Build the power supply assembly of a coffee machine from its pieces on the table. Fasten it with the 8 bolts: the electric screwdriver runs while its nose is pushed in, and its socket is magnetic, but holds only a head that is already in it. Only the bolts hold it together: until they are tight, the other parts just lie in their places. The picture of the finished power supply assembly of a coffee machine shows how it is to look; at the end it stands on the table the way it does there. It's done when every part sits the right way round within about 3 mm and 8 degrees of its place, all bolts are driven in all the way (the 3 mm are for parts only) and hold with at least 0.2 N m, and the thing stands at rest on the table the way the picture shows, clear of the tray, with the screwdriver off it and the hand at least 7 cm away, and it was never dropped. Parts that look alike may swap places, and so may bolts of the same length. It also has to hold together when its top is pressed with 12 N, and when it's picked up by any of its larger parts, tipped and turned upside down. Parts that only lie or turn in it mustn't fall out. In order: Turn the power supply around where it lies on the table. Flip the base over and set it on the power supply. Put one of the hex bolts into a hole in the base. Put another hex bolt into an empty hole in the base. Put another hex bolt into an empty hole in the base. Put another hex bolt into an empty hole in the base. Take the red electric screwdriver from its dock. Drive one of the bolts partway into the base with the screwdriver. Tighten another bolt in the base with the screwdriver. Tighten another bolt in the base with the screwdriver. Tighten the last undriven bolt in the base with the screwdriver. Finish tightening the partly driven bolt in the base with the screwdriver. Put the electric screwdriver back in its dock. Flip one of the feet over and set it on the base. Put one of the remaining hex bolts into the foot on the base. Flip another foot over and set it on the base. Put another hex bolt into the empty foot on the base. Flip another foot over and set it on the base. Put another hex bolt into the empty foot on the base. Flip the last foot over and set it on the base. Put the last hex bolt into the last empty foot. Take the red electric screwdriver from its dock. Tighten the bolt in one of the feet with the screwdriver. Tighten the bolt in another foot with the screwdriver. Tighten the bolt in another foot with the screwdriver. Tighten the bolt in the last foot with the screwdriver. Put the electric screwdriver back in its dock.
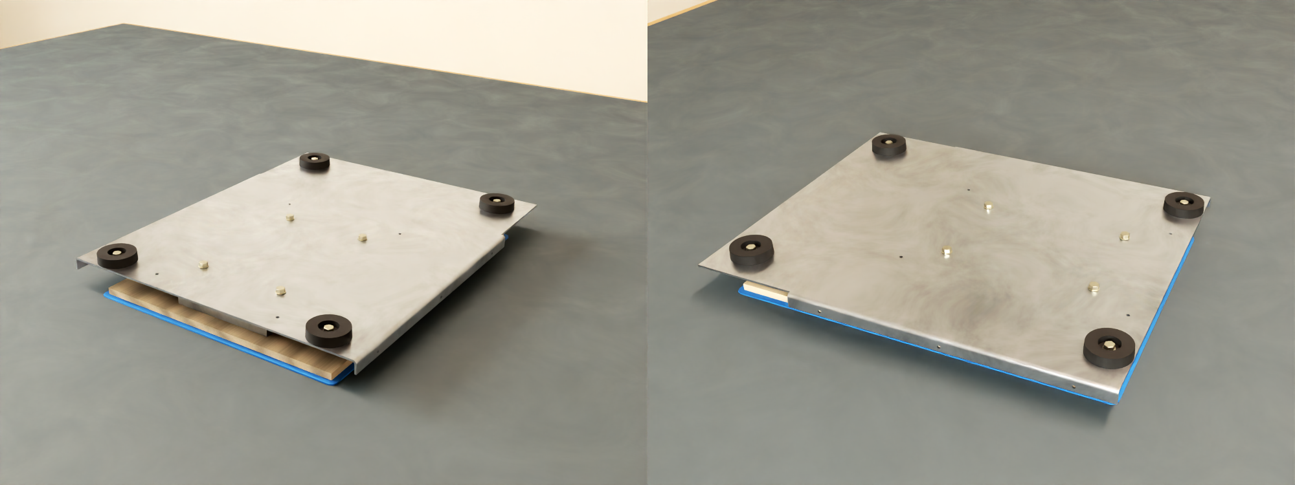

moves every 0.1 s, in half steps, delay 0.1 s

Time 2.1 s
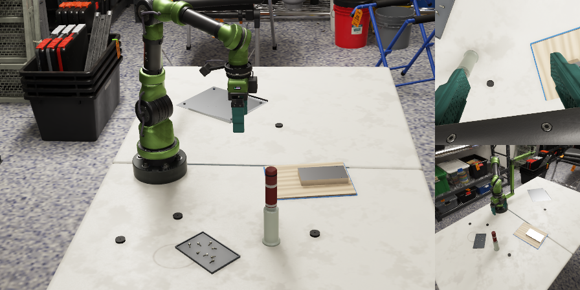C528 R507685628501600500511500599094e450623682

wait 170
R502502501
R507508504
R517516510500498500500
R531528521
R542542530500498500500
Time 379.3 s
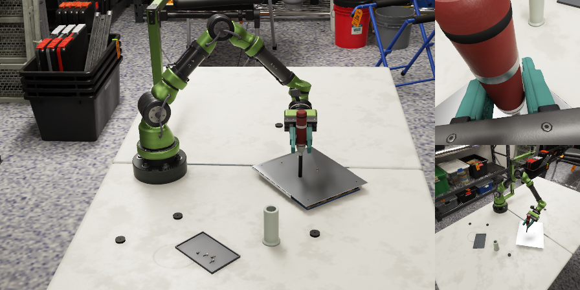C528 R550721652492544411400500508034e495645704

hold
hold
hold
hold
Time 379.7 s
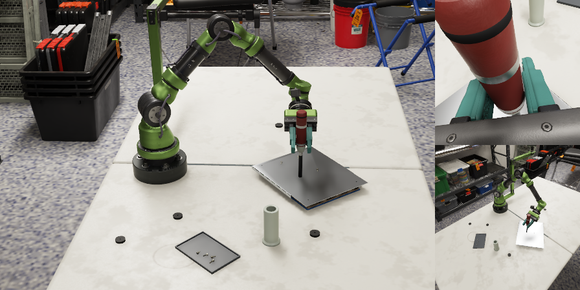C528 R550721652492544411400500508034e495645704

hold
hold
hold
hold
hold
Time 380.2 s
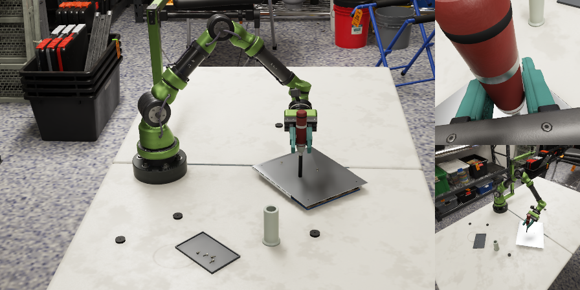C528 R550721652492544411400500508034e495645704

hold
hold
hold
hold
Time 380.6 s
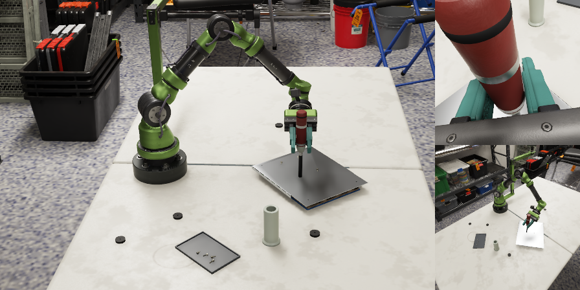C528 R550721652492544411400500508034e495645704

hold
hold
hold
hold
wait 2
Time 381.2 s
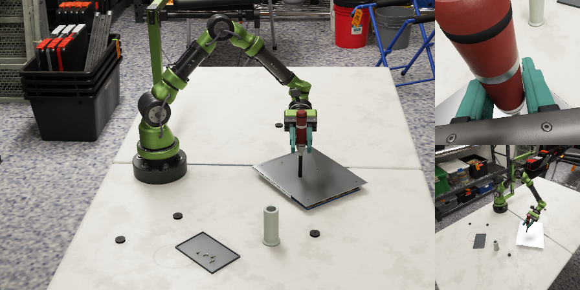C528 R550721652492544411400500508034e495645704

hold
hold
hold
hold
hold
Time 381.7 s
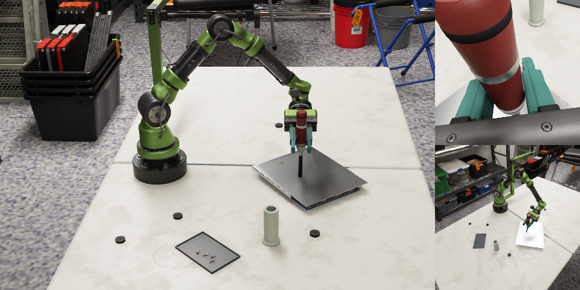C528 R550721652492544411400500508034e495645704

hold
hold
hold
hold
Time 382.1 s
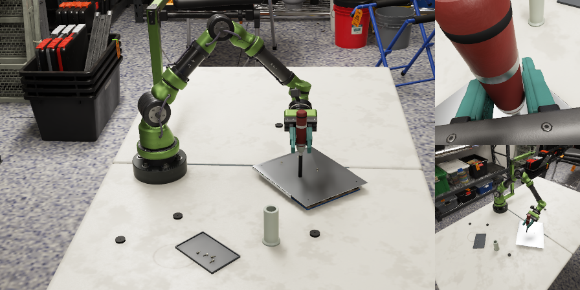C528 R550721652492544411400500508034e495645704

hold
hold
hold
R501492502
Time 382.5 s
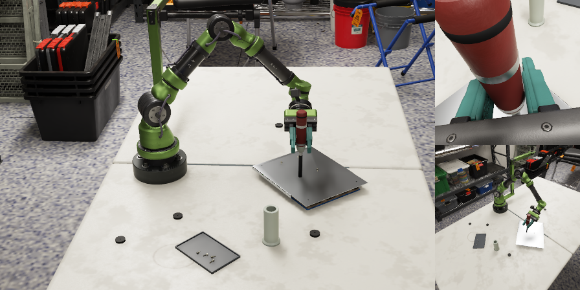C528 R550721652492544411400500508034e495645704

R501486502
R499480502
R498480507
R500484521500496500500
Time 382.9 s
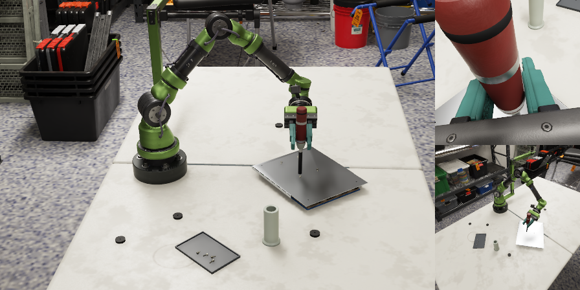C528 R549718652492544411400500508034e494644704

R501490539500490500500
R500492560500484500500
R501492577500480500500
R501494585500478500500
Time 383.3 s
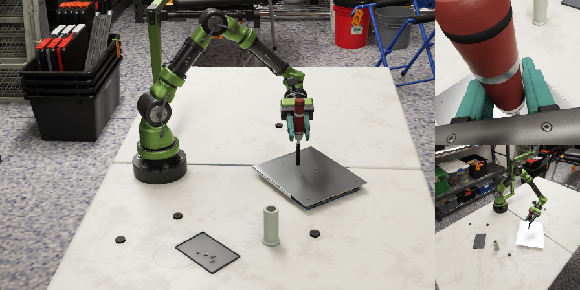C528 R550715663501544410400500499034e490641707

R498498582500478500500
R495500566500482500500
R494500547500488500500
R497506526500494500500
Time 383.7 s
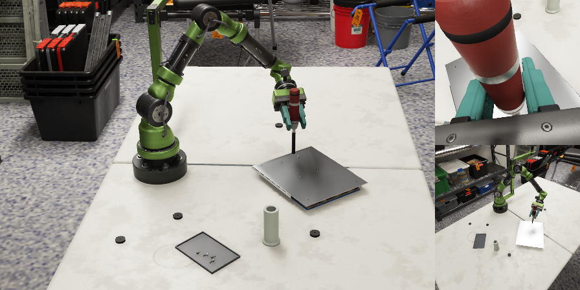C528 R549715679514544411401500484034e485639712

R499512511
R501510502
R501506502
hold
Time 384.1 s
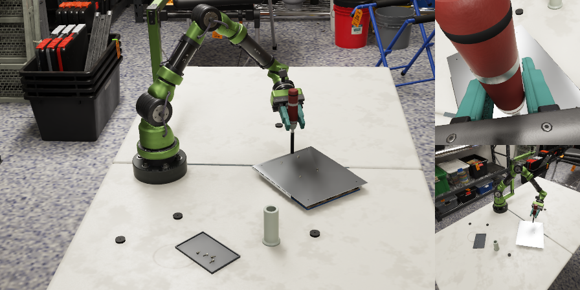C528 R549717681516544411402500482034e485640713

R500500500
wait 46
R502500499
R506500498
R510500499
